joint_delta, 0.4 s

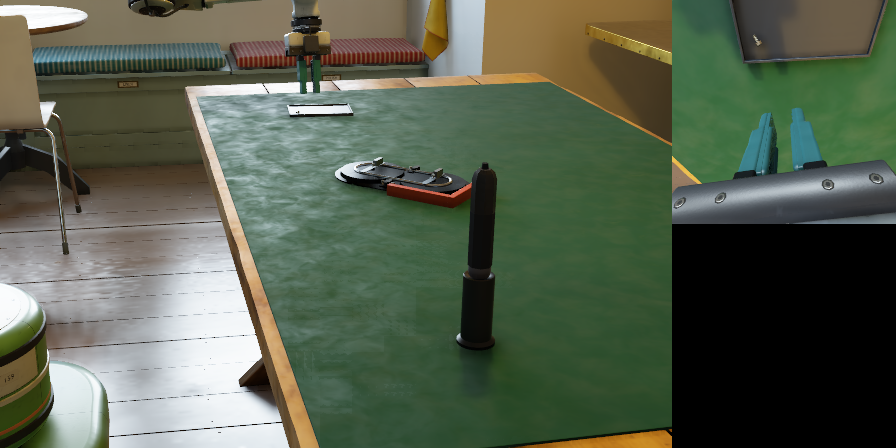R joints -89 62 89 95 104 92 -99, 715 342 76, 1 -23 -97, 100 6 0, 19. Torso joints 436. Base. Camera 336 -1912 578, 18 92 -34, 98 -19 0

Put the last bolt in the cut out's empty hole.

R467465487430537447387500
